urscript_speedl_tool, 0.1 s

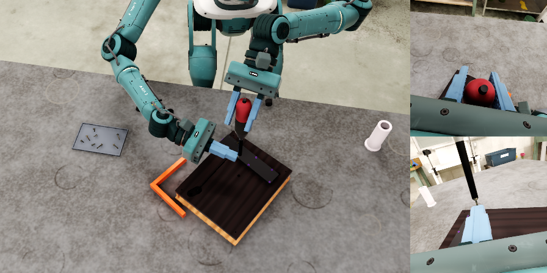R 76 934 540, 91 12 -41, -41 0 -91, 0. L 75 737 508, -32 59 -74, -91 1 41, 34. Base. Camera 1830, 0 84 54, 100 0 0

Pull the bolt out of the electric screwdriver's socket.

speedl(in_tool([0.000, 0.000, 0.000, 0.00, 0.00, 0.00]), a=5) # right
rq_move(255) # right
speedl(in_tool([0.000, 0.000, 0.000, 0.00, 0.00, 0.00]), a=5) # left
rq_move(231) # left
set_base([0.000, 0.000, 0.00])
